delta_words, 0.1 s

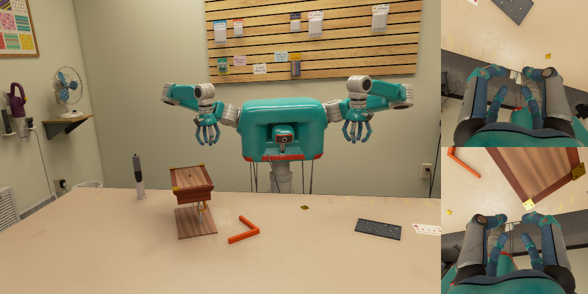R -74 334 1300, 0 100 0, -35 0 94, 38, tips 0 -26 123, 25 0 123, 0 26 123, -25 0 123. L 518 336 1202, 0 100 0, -63 0 -77, 39, tips 0 26 123, 26 0 123, 0 -26 123, -26 0 123. Base. Camera 643, -2 27 96, 100 7 0

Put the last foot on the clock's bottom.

R right 2 down 1 near 8 ccw 1 open 1t500500500i500500500m500500500r500500500 L right 4 down 1 away 5 ccw 1 open 1t500500500i500500501m500500500r499500500 B517504450
